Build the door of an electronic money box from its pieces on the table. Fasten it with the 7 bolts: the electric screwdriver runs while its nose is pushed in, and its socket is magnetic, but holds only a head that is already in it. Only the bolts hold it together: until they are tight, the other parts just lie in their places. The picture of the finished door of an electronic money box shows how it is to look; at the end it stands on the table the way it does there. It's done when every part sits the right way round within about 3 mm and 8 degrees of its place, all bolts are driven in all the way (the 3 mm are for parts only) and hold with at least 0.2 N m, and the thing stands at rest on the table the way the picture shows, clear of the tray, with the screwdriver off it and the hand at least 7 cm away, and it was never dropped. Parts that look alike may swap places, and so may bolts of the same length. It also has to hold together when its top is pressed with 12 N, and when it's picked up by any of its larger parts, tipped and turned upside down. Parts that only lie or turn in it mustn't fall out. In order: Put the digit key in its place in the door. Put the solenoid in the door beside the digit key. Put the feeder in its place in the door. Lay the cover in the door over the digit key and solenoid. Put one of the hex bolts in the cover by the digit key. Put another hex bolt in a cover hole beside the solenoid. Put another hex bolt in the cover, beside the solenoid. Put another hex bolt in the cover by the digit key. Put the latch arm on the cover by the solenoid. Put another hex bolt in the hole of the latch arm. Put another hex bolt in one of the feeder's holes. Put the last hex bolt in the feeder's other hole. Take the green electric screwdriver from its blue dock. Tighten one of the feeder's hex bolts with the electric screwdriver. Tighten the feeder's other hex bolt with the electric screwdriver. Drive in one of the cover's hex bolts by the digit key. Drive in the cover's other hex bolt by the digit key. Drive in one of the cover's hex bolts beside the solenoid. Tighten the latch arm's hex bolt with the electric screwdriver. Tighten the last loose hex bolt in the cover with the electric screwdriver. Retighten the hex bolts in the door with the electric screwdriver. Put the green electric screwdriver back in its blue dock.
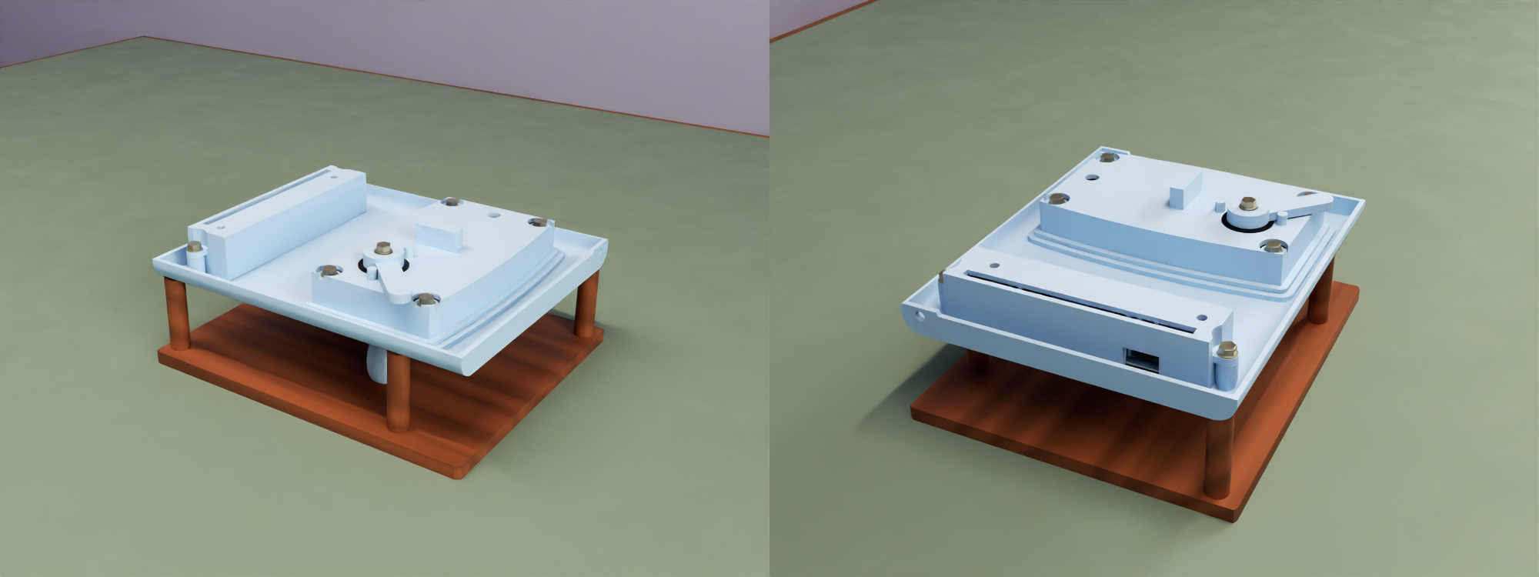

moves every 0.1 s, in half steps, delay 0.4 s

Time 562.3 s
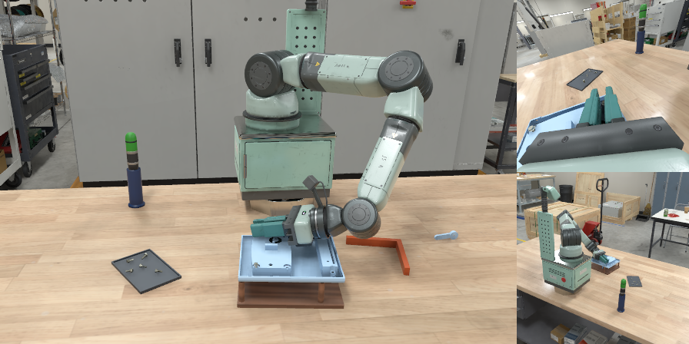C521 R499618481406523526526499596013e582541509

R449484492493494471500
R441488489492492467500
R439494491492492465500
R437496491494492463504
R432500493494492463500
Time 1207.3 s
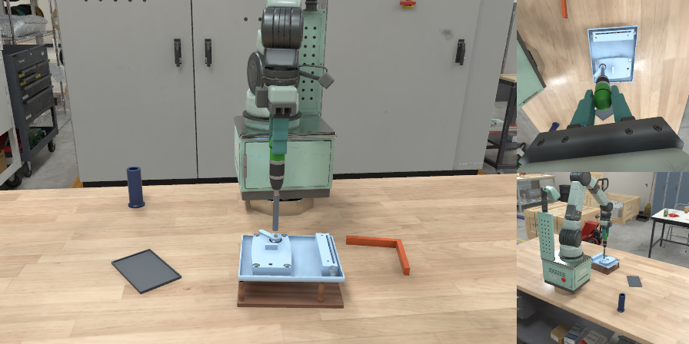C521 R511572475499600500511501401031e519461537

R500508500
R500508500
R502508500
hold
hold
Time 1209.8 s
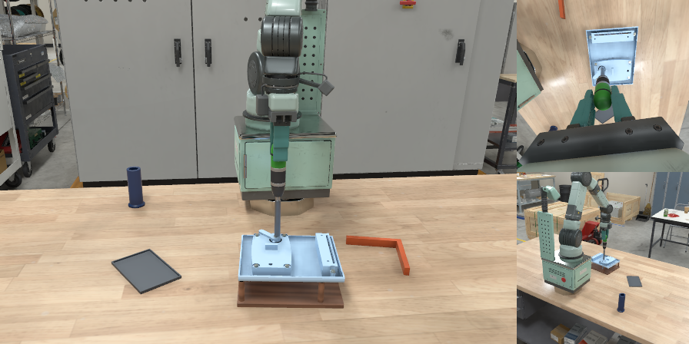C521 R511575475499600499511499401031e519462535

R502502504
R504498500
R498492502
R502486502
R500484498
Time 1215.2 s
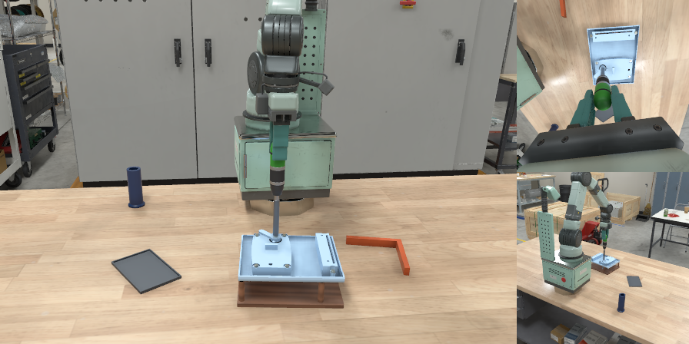C521 R511575475499600501511501401031e519462535

hold
R500506500
hold
hold
R500506500
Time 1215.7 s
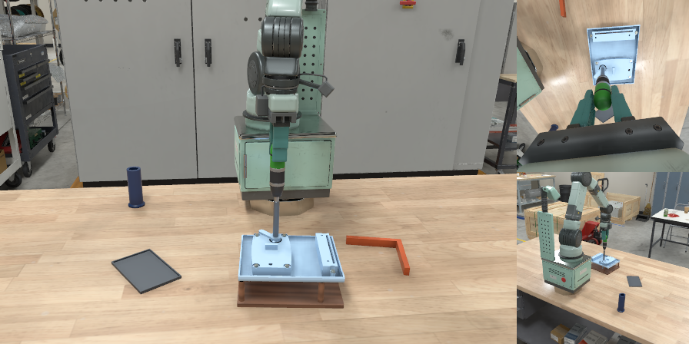C521 R511575475499600501511501401031e519462535

hold
hold
R500506500
hold
hold
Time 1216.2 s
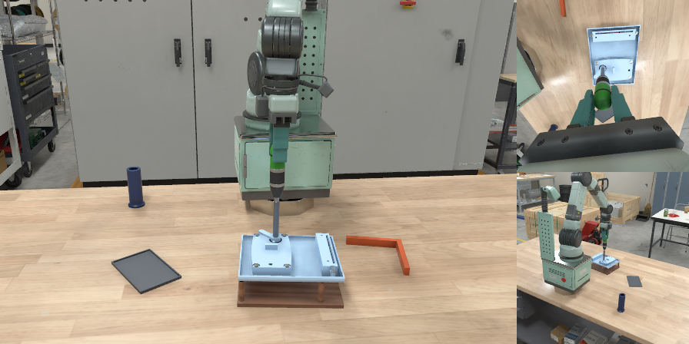C521 R511576475499600501512501401031e519462534

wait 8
R500500500
R498460498
R497418494
R496426496
R498464498
hold
hold
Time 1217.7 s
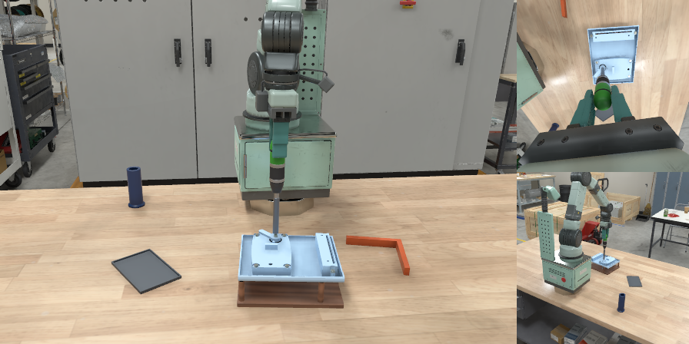C521 R511571475499600501511501401031e519461536

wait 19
R502500502
R505504507
R511510511
R516518516
R520524520
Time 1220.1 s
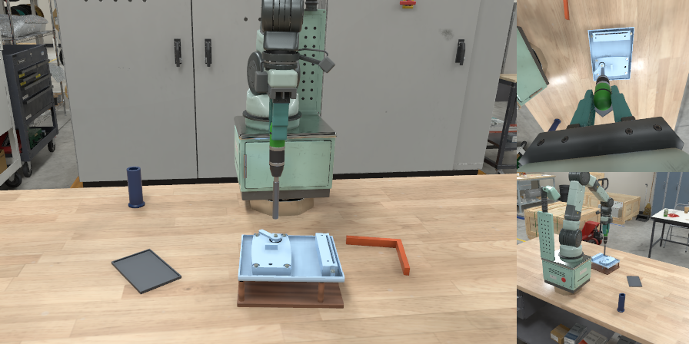C521 R511564475499600501511501401031e518460541

R522528522
R520528520
R514526516
R507520509
R502514504
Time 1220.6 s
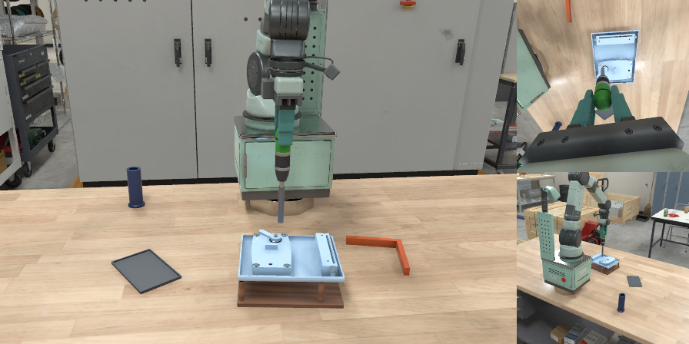C521 R515569479499600500511501401031e518459542

R500508500
hold
hold
hold
hold
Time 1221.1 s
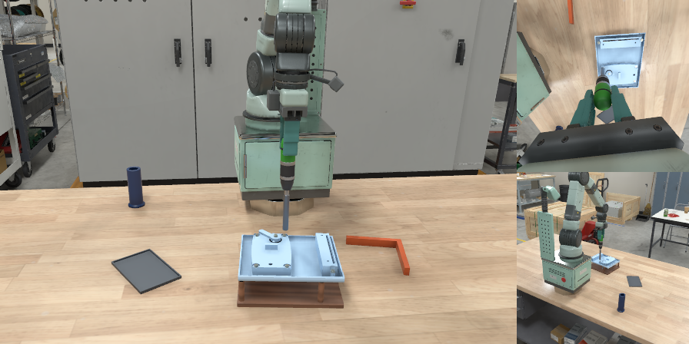C521 R517574481499600500511501401031e520460540

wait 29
R498502498
R496506498
R496508498
R498508500
R500508500
R500508500
R500506500
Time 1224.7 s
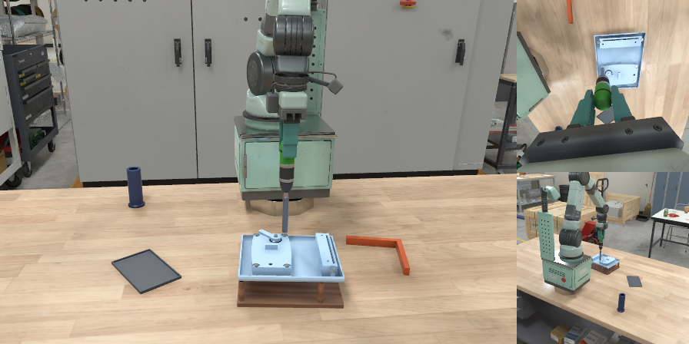C521 R516575481499600501511501401031e520460539

R500508500
R500508500
hold
hold
R500504500
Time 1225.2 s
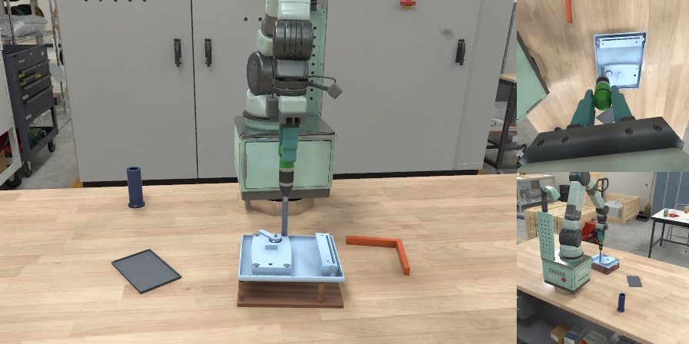C521 R516577481499600501511501401031e520461538

R500506500
hold
hold
R500506500
hold
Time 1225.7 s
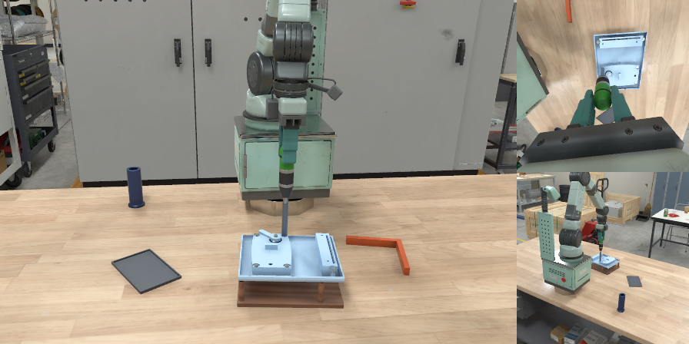C521 R516578481499600501511501401031e520461537

hold
R500506500
hold
hold
R500506500
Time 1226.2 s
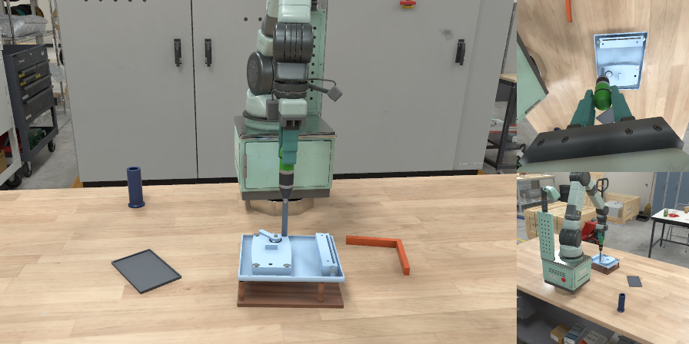C521 R516578481499600501512501401031e521461537

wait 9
R498480500
R498432500
R498418500
R500448498
hold
R500498500
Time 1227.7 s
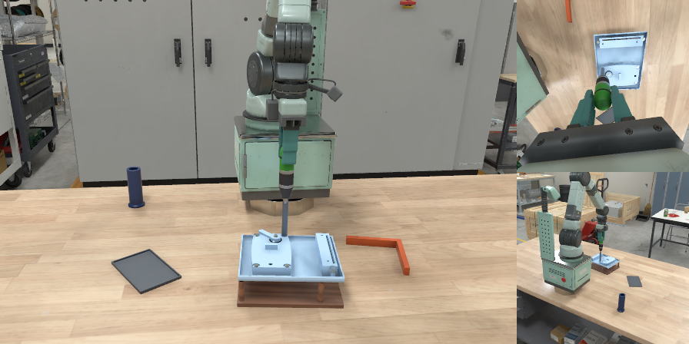C521 R516577480499600501512501401031e520461537

R500498500
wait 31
R494498501500498500500
R483500504500494500500
R467502506500490500500
R451502511500484500500
R430498514500478500500
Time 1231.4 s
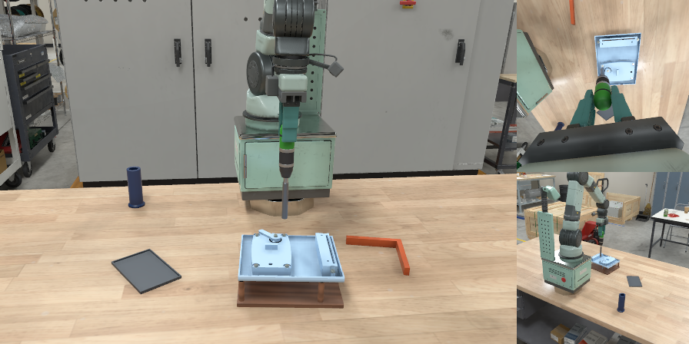C521 R516567480499600501511501401031e518459545

R413494519500472500500
R401492521500468500500
R399494523500464500500
R398496529500464500500
R401498537500464500500
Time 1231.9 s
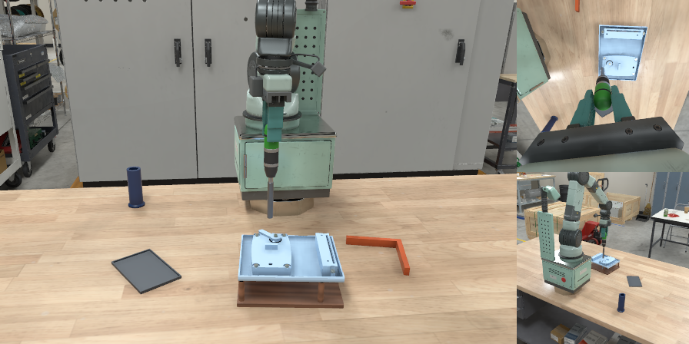C521 R506567483499600500523501403031e515458546

R404498546500464500500
R408498550500462500500
R410498554500462500500
R413496559500464500500
R415496563500464502500
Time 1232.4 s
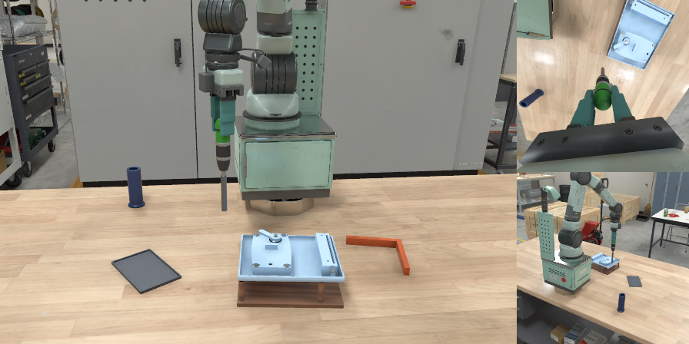C521 R480566490499600500551500414031e509458548

R416496567500462502500
R418498571500462500500
R421498574500464500500
R425500576500464500500
R423500580502464500500
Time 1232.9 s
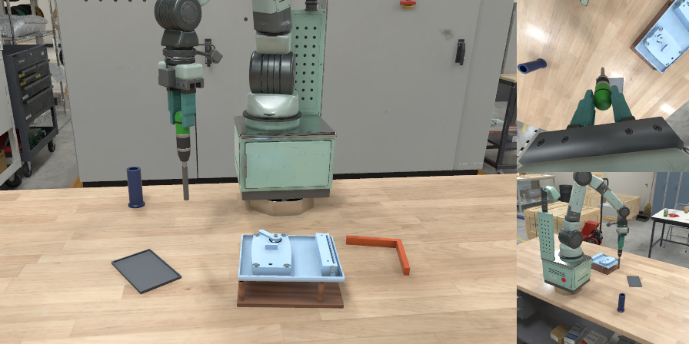C521 R458566504499600499576500435031e504457551

R429500581502464500500
R435496583500464500500
R441496584500466500500
R442498586500466502500
R446500589500468502500
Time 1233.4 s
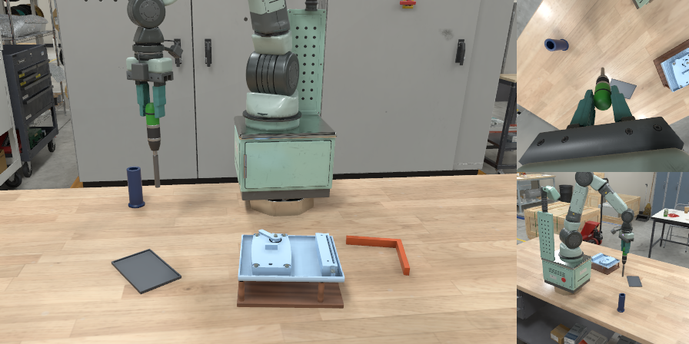C521 R437566523500600499593500462031e497458551

R452500587500470500500
R459498582500472500500
R468498571500476500500
R476496554500482500500
R486498537500488500500
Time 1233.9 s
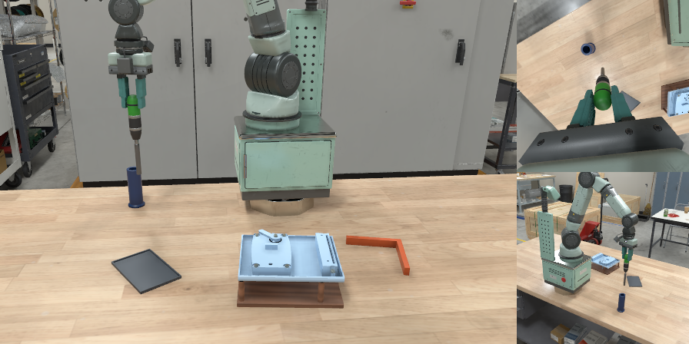C521 R422566545500600498600500491031e489460552

R492498519
hold
R500498500
hold
R500498500500498500500
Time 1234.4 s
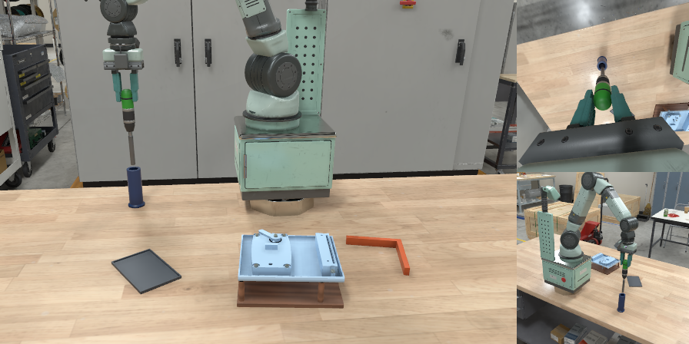C521 R414566562500600498599500510031e482462554

R500498500
hold
hold
hold
hold
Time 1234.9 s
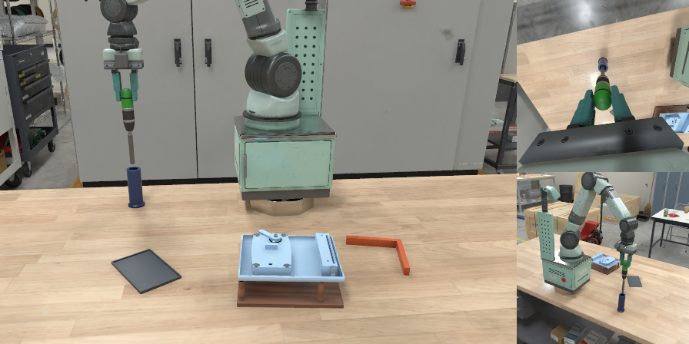C521 R414565563500600498599500512031e481462554

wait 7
R500500500
R502504500
R502512500
R502526500
R502538498
R502550498
R500558498
R502566498
R502566500
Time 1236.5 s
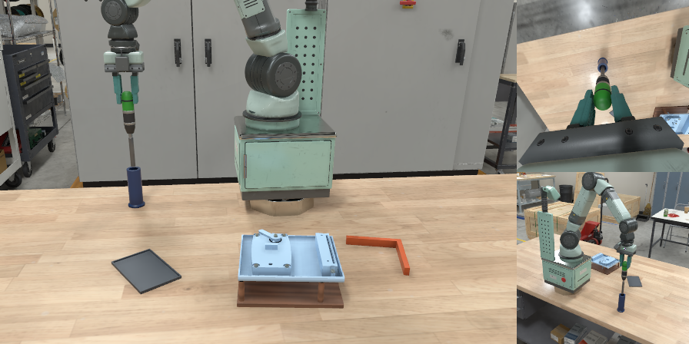C521 R414568563500600498599500512031e480462554

R502564500
R502556500
R502542500
R500528500
R500518502
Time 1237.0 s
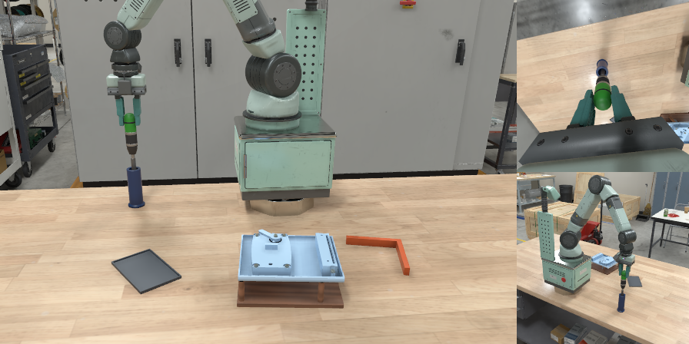C521 R415584562500600498599500512031e470467550

R498512502
R500506500
R500504500
R502502500
hold
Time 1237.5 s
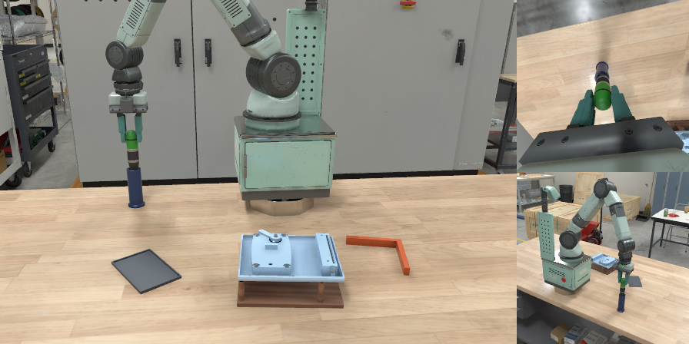C521 R415594563500600498599500512031e463471550

hold
hold
hold
hold
hold
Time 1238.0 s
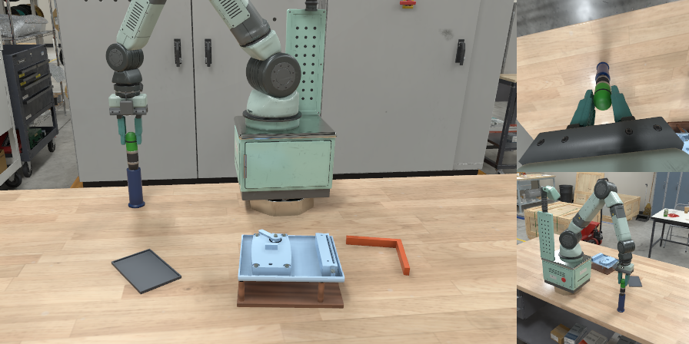C521 R414596563499600498599501512031e462472550

R502500500500500498517
R502502500
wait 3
R500496500
R500490500
R500482500
R500474500
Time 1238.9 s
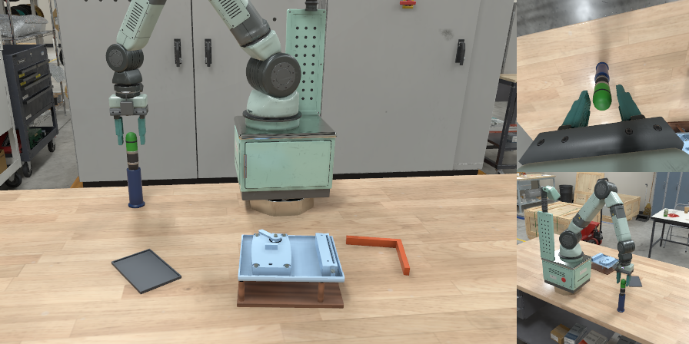C521 R415596563500600498599500512048e462472550

R502464500
R502456500e532482498
R502456500
R500460500
R500470500
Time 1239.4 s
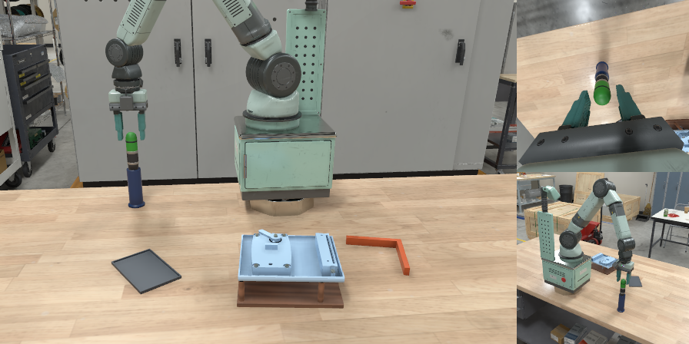C521 R415592563500600498599500512048e464471550

R500480502
R500488500
hold
hold
hold
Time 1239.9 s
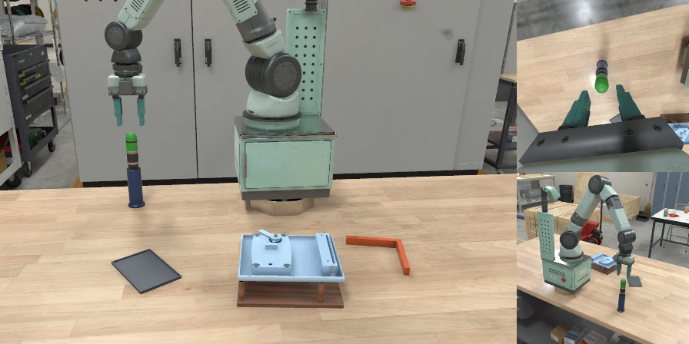C521 R415582563500600498599500512048e472466550

hold
hold
hold
hold
hold
